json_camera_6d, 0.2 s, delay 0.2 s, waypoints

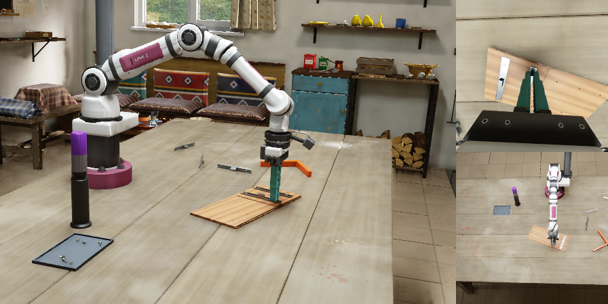R 122 116 1420, -4 97 25, -39 22 -89, 5. Camera 1242, 4 -97 -25
{"arm": {"position": [0.122, 0.116, 1.420], "rotation": [0.919, 0.131, -0.372, -0.393, 0.220, -0.893], "gripper": 0.005}}

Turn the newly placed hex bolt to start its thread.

{"arm": {"position": [0.122, 0.115, 1.420], "rotation": [0.919, 0.131, -0.372, -0.393, 0.220, -0.893], "gripper": 0.000}}
